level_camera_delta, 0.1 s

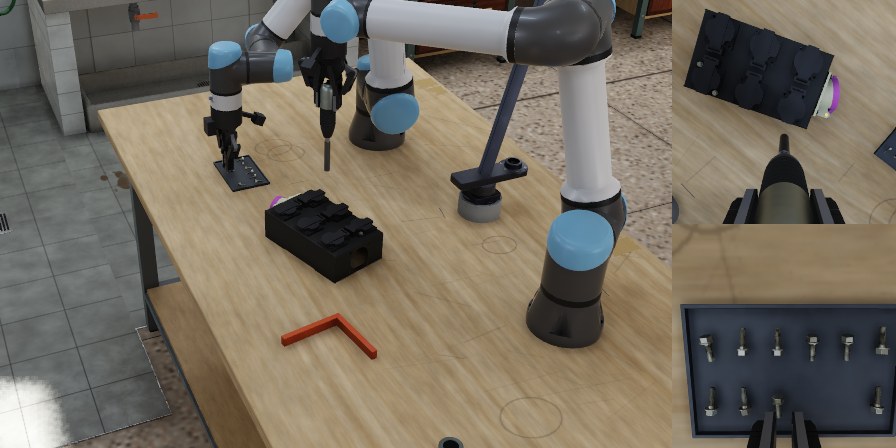R -244 1143 1998, -1 100 -1, 41 -1 -91, 10. L -1 877 1807, 0 100 -3, -88 1 47, 34. Camera 1946, 1 55 83, 100 -2 0

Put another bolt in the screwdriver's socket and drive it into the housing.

R500500500500500500500 L483494538501495500490
